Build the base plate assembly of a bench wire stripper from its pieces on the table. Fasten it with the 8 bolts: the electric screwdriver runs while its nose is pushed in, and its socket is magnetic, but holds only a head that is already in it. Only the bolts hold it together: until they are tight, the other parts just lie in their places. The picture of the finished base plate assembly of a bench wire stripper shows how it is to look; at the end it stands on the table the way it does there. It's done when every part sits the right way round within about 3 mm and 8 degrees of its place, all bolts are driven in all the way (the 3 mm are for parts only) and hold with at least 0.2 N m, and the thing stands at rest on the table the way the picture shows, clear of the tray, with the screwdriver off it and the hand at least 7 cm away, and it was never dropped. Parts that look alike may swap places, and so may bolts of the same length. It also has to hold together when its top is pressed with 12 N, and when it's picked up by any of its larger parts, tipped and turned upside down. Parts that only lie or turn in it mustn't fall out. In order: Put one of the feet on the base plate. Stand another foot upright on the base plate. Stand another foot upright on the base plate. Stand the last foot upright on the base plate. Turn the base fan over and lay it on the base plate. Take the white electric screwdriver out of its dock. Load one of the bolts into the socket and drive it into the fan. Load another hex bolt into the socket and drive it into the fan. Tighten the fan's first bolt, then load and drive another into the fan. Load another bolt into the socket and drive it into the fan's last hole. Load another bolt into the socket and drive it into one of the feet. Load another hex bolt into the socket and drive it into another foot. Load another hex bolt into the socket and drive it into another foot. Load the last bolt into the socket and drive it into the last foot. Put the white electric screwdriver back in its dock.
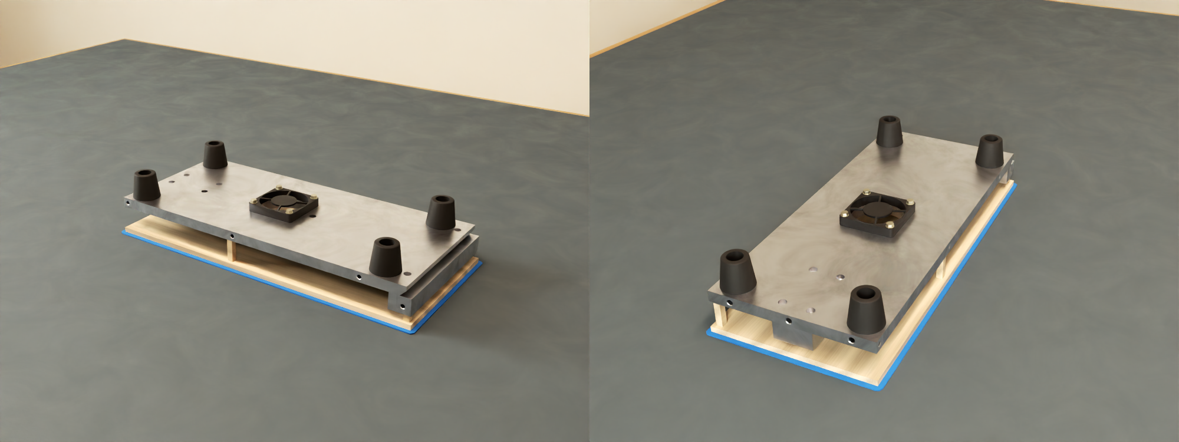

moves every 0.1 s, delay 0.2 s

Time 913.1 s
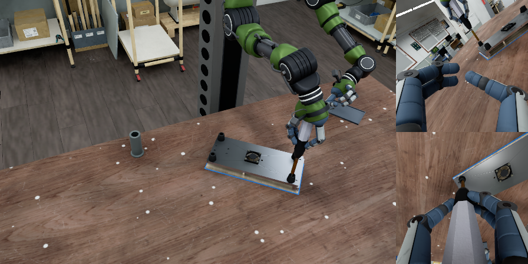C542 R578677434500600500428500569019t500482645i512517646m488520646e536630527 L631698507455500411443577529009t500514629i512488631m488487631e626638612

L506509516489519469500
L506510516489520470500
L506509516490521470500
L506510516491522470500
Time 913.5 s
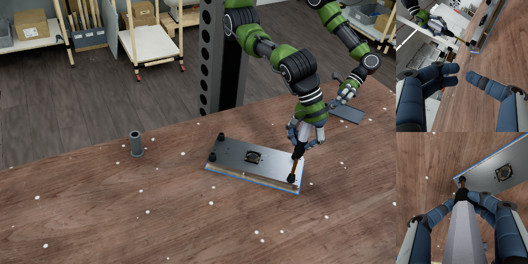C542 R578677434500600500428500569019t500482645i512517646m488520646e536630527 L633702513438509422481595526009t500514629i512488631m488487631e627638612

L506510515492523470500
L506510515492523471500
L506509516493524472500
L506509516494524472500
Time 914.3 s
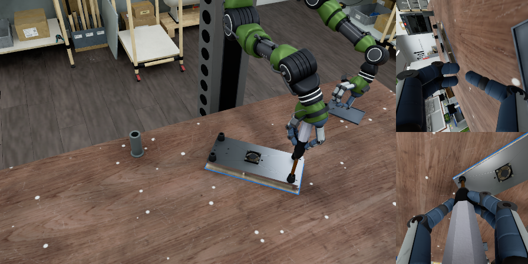C542 R578677434500600500428500569019t500482645i512517646m488520646e536630527 L636710523423548458553585500009t500514629i512488631m488487631e624639614

L504509516500526472500
L504509515501526472500
L503509515502526472500
L501509515504526473500
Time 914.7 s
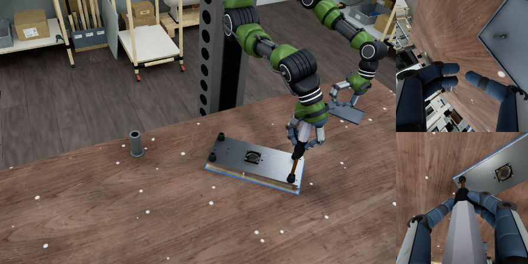C542 R578677434500600500428500569019t500482645i512517646m488520646e536630527 L638714529433572480575564480009t500514629i512488631m488487631e620640616

L501509515505526473500
L501511515506524474500
L501514512505519479500
L501517508503513486500
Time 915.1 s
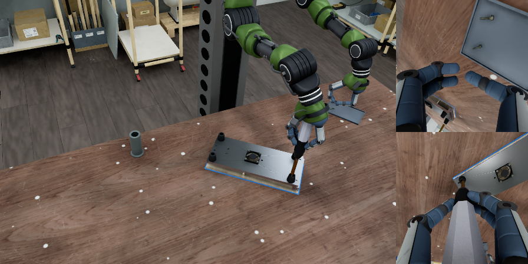C542 R578677434500600500428500569019t500482645i512517646m488520646e536630527 L639717534456590501582540459009t500514629i512488631m488487631e616641619

L500514505
L500508503500503497500
hold
L500500501500500499500
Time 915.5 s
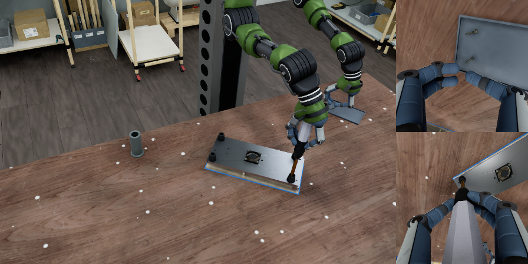C542 R578677434500600500428500569019t500482645i512517646m488520646e536630527 L640723536472595510580529448009t500514629i512488631m488487631e615641619

hold
hold
hold
hold
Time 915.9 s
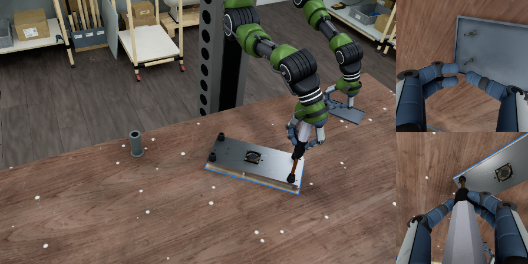C542 R578677434500600500428500569019t500482645i512517646m488520646e536630527 L640723536473596510580528448009t500514629i512488631m488487631e614641619

hold
hold
hold
hold
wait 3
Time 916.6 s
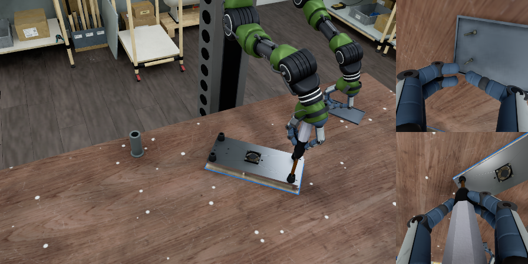C542 R578677434500600500428500569019t500482645i512517646m488520646e536630527 L640723536473596510580528448009t500514629i512488631m488487631e614641619

hold
hold
hold
hold
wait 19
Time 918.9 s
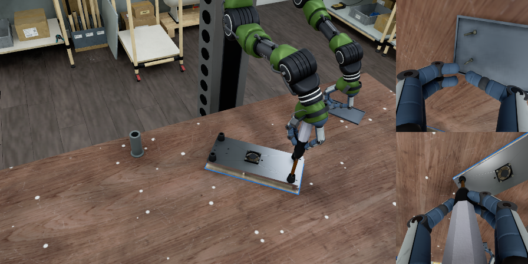C542 R578677434500600500428500569019t500482645i512517646m488520646e536630527 L640723536473596510580528448009t500514629i512488631m488487631e614641619

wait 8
R500499500
R500501499
hold
hold
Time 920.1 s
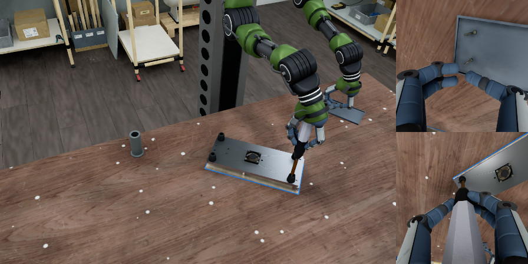C542 R578677434500600500428500569019t500482645i512517646m488520646e536630527 L640723536473596510580528448009t500514629i512488631m488487631e614641619

hold
hold
hold
hold
hold
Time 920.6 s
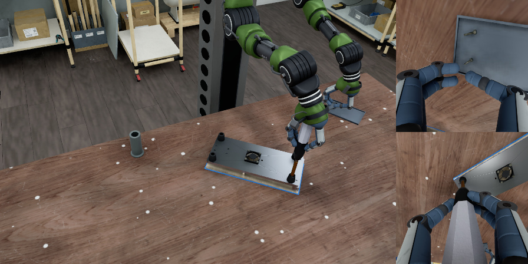C542 R578678433500600500428500569019t500482645i512517646m488520646e536630527 L640723536473596510580528448009t500514629i512488631m488487631e614641619

hold
hold
hold
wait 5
R501497502
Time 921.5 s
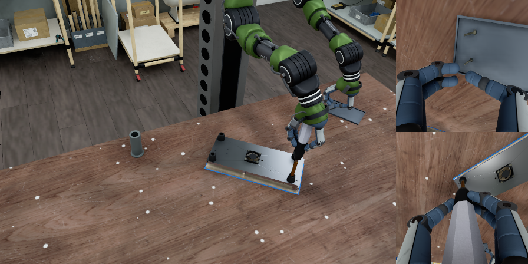C542 R578678433500600500428500569019t500482645i512517646m488520646e536630527 L640723536473596510580528448009t500514629i512488631m488487631e614641619

hold
hold
hold
hold
hold
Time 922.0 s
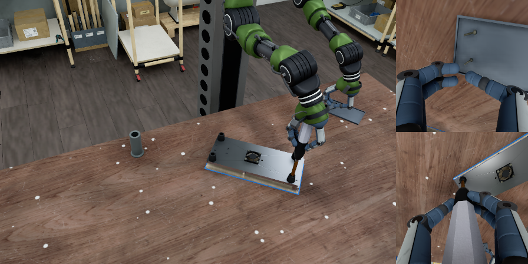C542 R579678433500600500428500569019t500482645i512517646m488520646e536630527 L640723536473596510580528448009t500514629i512488631m488487631e614641619

hold
hold
hold
hold
Rt500528486
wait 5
R500499502
hold
R500501501
R500501501
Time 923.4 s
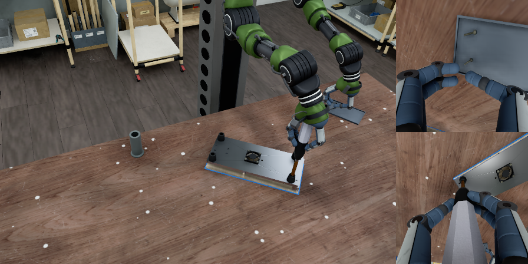C542 R579678433500600500428500569019t500482645i512517646m488520646e536630527 L640723536473596510580528448009t500514629i512488631m488487631e614641619

R500501501
R500501502
R500502502
R500503502
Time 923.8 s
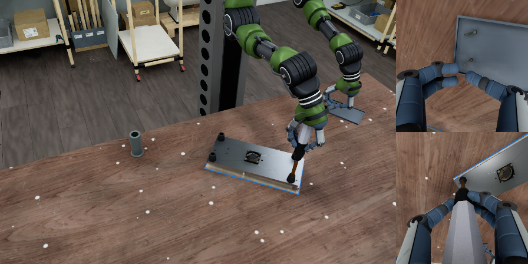C542 R579679433500600500428500569019t500482645i512517646m488520646e536630527 L640723536473596510580528448009t500514629i512488631m488487631e614641619

R500504502
R500505502
R500505502
hold
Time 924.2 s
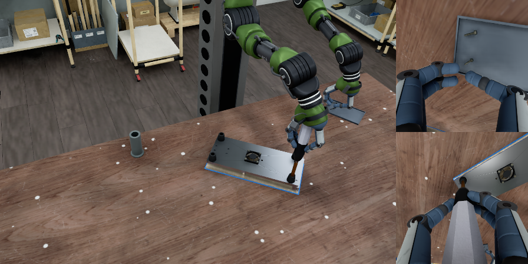C542 R579680434500600500428500569019t500482645i512517646m488520645e536630527 L640723536473596510580528448009t500514629i512488631m488487631e614641619

hold
hold
hold
hold
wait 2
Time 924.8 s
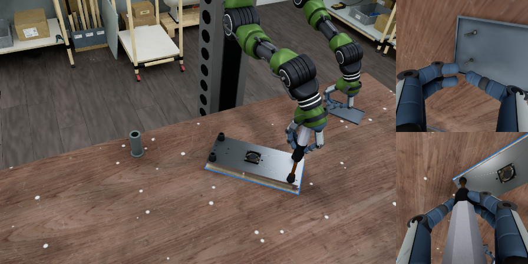C542 R579681434500600500428500569019t500482645i512517646m488520645e536630527 L640723536473596510580528448009t500514629i512488631m488487631e614641619

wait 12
R500501501
R500503501
hold
hold
hold
Rm500476490
hold
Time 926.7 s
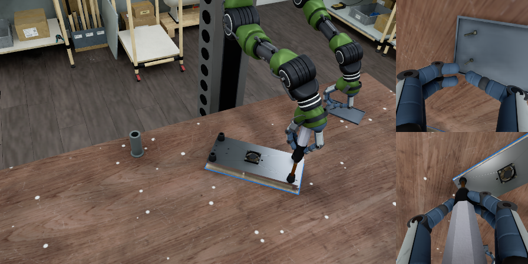C542 R579681434500600499428500569019t500482645i512517646m488520645e536630527 L640723536473596510580528448009t500514629i512488631m488487631e615641619

hold
R500502501
R500503501
hold
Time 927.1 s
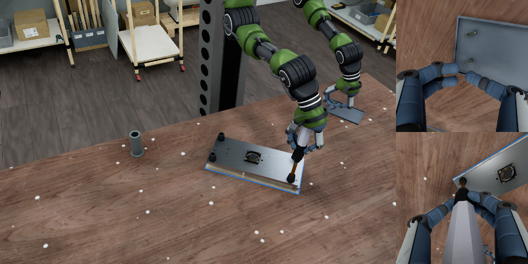C542 R579681434500600500428500569019t500482645i512517646m488520645e536630527 L640723536473596510580528448009t500514629i512488631m488487631e615641619

R500503502 L500501501m500501500
R500503502 L501505500500499500500t500498499i500502499m500502499
R500504502 L501508500t500495497i500504498m500504498
L501510500t500494497i500505498m500504498
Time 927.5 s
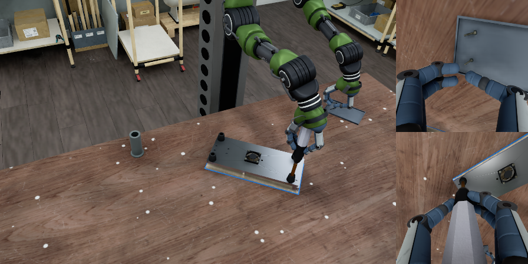C542 R579682434500600499428500569019t500482645i512517646m488520645e536630527 L640723536473596510580528448009t500514629i512488631m488488631e615641618

L500511500m500504498
R499504501 L500510500t500497499i500503499m500503499
L500509500t500503503i500498502m500499502
L500507500
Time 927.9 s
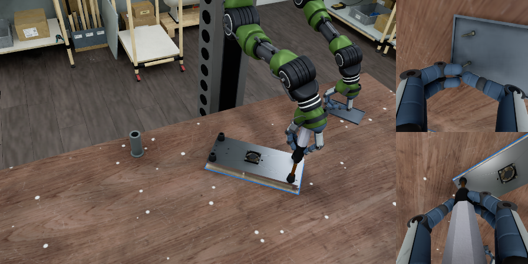C542 R579682434500600499428500569019t500482645i512517646m488520645e536630527 L640727536473596510581529449000t500508626i512492629m488492629e615640617

L500506501t500498503i500503502m500503502
R500504502 L499504501
L499504502t500497501m500504500
R500505502 L499504502i500502499m500502499
